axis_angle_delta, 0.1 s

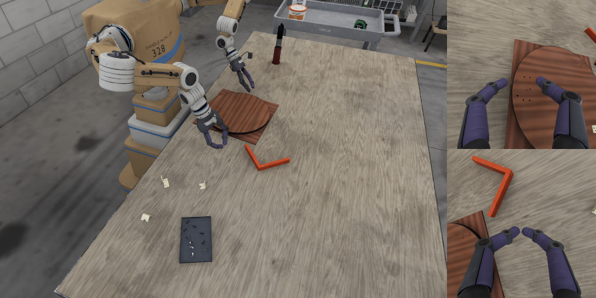R 481 -295 72, 44 6 -90, -39 -89 -25, 3, tips 0 -11 145, 0 8 145. L 461 116 66, 65 -22 -73, -1 -96 29, 50, tips 0 34 146, 0 -33 147. Base. Camera 759 -1007 824, -25 65 -71, 93 37 1

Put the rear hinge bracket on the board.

right position: -2.1 -4.8 0.1; rotation: -0.21 0.55 -0.81 11.1; gripper: 1.0; thumb: 0.0 -0.3 0.1; index: 0.0 0.5 0.2
left position: 0.0 0.0 0.0; rotation: 0.03 0.64 0.77 0.1; gripper: 5.0; index: 0.0 0.0 0.0
base: 0.0 0.0 0.0
